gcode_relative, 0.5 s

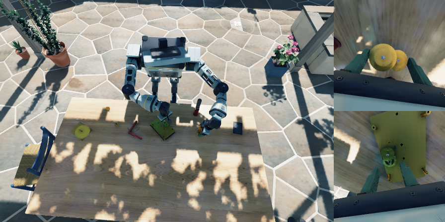R 530 40 854, -1 1 -100, 69 -72 -1, 47. L 586 337 819, -12 -35 -93, 98 -16 -7, 87. Base. Camera 1211 91 2187, -50 -3 -86, -6 100 0

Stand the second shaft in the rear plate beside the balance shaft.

T2 G91 G1 X-0.7 Y-0.4 Z23.7 A0.0 B0.0 C0.0 S76.7
